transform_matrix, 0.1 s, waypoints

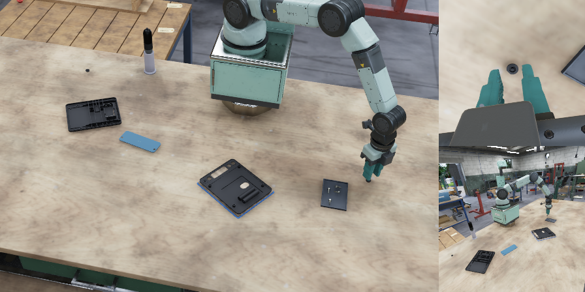R 319 445 40, 1 1 -100, 65 -76 0, 26. Camera 1547 169 1249, -71 -12 -69, -20 98 3
matrix: 0.763 0.646 0.005 0.319 0.646 -0.763 0.006 0.445 0.008 -0.001 -1.000 0.040; gripper: 0.026

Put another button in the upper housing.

matrix: 0.599 0.801 0.004 0.318 0.801 -0.599 0.006 0.444 0.008 0.000 -1.000 0.034; gripper: 0.031
